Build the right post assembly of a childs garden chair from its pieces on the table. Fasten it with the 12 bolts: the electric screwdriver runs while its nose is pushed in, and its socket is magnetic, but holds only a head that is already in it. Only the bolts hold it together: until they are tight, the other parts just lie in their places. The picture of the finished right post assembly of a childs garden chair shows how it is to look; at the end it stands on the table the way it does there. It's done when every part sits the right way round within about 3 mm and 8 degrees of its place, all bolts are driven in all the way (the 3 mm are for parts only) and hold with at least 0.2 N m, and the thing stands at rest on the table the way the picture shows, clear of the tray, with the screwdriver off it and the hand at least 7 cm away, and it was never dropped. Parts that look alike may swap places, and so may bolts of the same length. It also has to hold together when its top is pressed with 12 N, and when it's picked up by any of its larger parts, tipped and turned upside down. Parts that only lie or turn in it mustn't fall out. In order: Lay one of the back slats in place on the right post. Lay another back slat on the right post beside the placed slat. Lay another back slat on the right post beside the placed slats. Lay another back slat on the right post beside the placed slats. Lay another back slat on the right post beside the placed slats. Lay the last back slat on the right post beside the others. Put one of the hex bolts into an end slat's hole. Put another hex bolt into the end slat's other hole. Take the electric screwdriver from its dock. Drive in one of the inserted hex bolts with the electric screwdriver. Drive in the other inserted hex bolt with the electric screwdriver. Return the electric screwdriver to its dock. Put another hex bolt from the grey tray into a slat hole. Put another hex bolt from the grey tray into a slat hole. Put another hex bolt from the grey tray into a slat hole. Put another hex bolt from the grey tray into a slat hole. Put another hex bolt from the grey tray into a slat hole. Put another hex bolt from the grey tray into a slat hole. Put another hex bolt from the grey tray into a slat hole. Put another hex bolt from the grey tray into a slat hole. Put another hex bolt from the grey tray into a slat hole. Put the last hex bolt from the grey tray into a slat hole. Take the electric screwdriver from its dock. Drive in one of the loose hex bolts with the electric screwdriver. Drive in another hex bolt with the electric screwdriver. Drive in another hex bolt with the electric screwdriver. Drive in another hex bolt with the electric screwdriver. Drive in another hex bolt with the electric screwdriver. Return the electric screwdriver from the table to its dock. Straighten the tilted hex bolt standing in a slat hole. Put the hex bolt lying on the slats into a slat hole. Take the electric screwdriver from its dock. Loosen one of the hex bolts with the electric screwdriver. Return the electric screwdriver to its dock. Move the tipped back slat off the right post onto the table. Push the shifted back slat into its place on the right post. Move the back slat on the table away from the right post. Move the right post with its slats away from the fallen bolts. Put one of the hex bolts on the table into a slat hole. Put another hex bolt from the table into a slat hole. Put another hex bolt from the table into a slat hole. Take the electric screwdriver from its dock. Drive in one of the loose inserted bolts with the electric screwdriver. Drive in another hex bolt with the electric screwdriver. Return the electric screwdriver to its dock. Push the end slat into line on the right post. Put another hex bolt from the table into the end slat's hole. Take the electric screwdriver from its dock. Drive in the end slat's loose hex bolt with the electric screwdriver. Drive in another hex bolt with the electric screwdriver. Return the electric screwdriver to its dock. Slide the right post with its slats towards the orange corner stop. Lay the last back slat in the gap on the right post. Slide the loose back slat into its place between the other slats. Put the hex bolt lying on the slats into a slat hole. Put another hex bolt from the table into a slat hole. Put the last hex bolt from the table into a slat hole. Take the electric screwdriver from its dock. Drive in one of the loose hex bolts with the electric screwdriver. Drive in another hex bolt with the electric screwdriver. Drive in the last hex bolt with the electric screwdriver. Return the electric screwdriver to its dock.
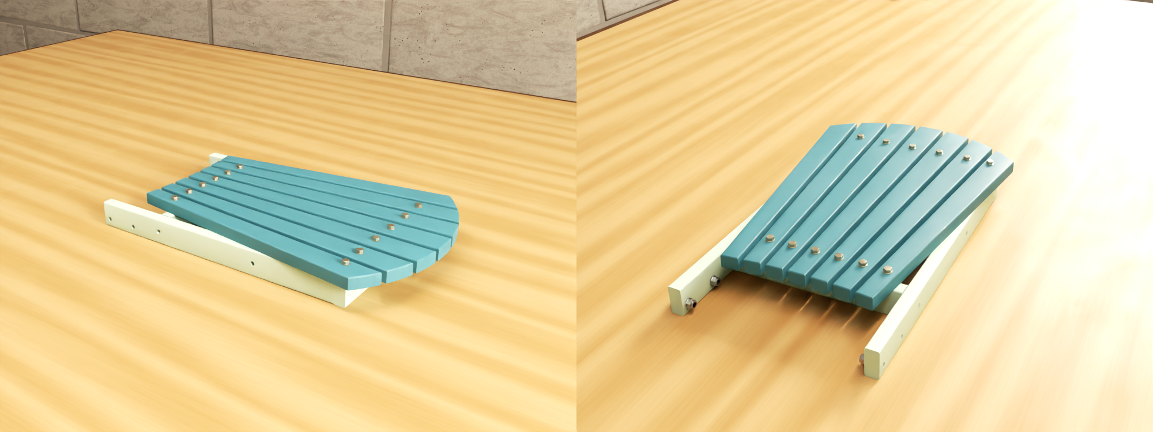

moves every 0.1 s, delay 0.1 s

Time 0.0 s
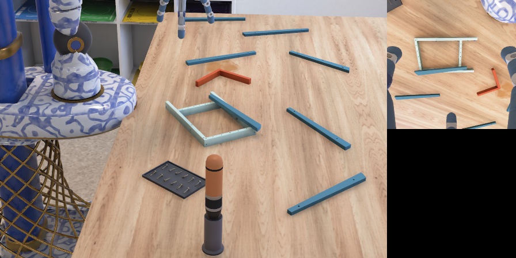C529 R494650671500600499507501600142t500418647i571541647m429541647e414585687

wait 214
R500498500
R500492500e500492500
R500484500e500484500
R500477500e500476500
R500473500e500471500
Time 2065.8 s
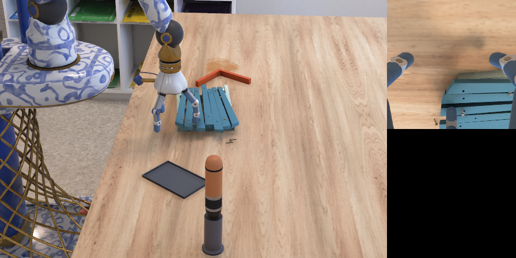C529 R485714653500600500555501583115t500434647i557533647m443533647e441584665

hold
R500501500
R500501500
R500501500
R500501500
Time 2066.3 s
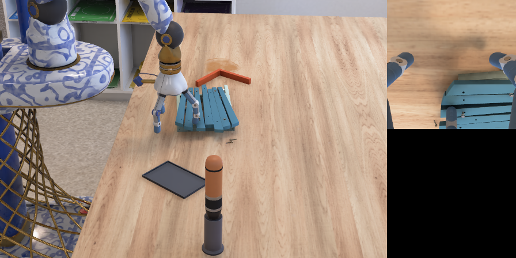C529 R485715653500600500555501583115t500434647i557533647m443533647e442584665

R500501500
R500501499
R500501499
R499501500
hold
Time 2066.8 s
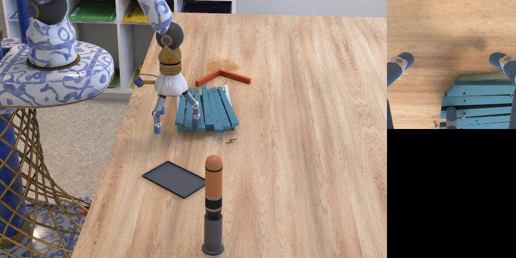C529 R485716653500600500555500583115t500434647i557533647m443533647e442585665

hold
R500500500
hold
hold
hold
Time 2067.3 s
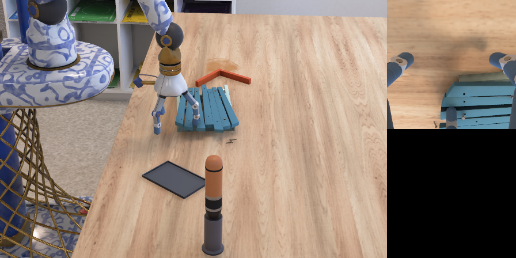C529 R485716653500600500555501583116t500434647i557533647m443533647e442585665

hold
hold
hold
hold
hold
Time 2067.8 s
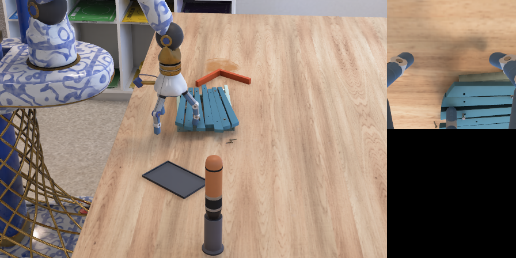C529 R485716653500600500555501583116t500434647i557533647m443533647e442585665

hold
hold
hold
hold
hold
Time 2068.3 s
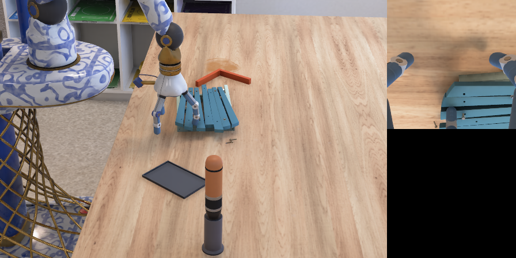C529 R485716653500600500555501583116t500434647i557533647m443533647e442585665

hold
hold
hold
hold
hold
